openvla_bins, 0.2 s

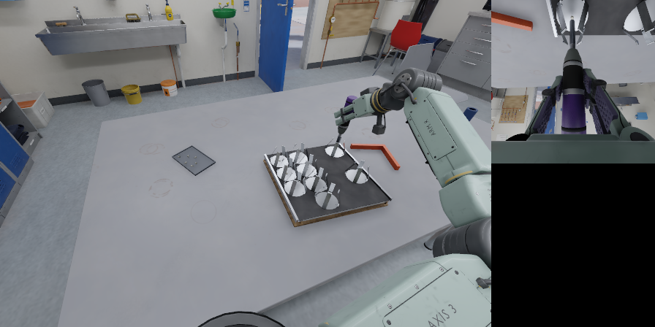R 335 -156 722, -18 7 98, -97 15 -19, 32. Base. Camera 543, 0 -74 -67

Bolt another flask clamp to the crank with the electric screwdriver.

128 124 123 128 128 128 43 128 128 128
